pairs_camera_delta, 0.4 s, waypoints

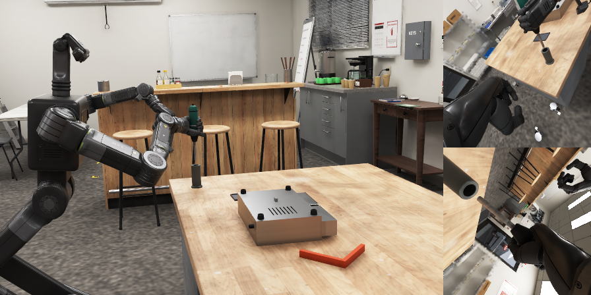R -54 -73 2019, 99 2 17, -17 -2 99, 0, tips 37 65 101, 19 34 73, 6 33 72, -9 28 69, -21 27 68. L -259 -71 2259, 4 98 18, -94 -2 34, 4, tips 17 -33 107, 18 -61 108, 6 -43 74, -10 -40 66, -21 -39 59. Base. Camera 1303, -4 -98 -19

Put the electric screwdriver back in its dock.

R: position x=+0 y=+8 z=+1 rotation rx=+0.2 ry=+0.0 rz=-0.3 thumb thumb_x=-3 thumb_y=+5 thumb_z=-3 index index_x=+3 index_y=+10 index_z=-20 middle middle_x=-1 middle_y=+12 middle_z=-17 ring ring_x=-2 ring_y=+15 ring_z=-14 little little_x=-1 little_y=+13 little_z=-23 | L: position x=+0 y=+0 z=+1 grip=+1 thumb thumb_x=+0 thumb_y=+0 thumb_z=+0 index index_x=+0 index_y=+0 index_z=+0 middle middle_x=+0 middle_y=-1 middle_z=-1 ring ring_x=+0 ring_y=+0 ring_z=+0 little little_x=-1 little_y=+0 little_z=-1 | base forward=+0 left=+0 turn_left=+0.0
